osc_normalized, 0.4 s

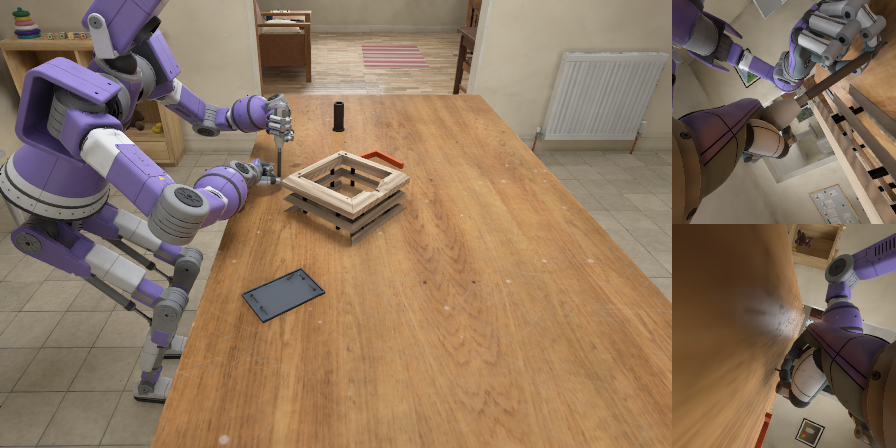R 465 94 14, 80 46 -39, -52 85 -5, 0, tips 17 39 106, 19 51 108, 7 45 63, -10 43 56. L 517 72 168, 72 -70 1, 69 71 -12, 0, tips 34 -65 102, 20 -37 69, 6 -36 68, -10 -32 64. Base. Camera 604 -1086 638, 2 83 -56, 100 -2 1

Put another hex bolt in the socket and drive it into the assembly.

[0.000, 0.000, 0.000, 0.000, 0.000, 0.000, 1.00, 0.000, 0.000, 0.000, 0.000, 0.000, 0.000, 0.000, 0.000, 0.000, 0.000, 0.000, 0.000, -0.002, 0.013, 0.044, 0.000, 0.000, 0.000, 1.00, 0.013, 0.035, 0.028, 0.000, 0.000, 0.000, 0.000, 0.000, 0.000, 0.000, 0.000, 0.000, 0.000, 0.000, 0.000]
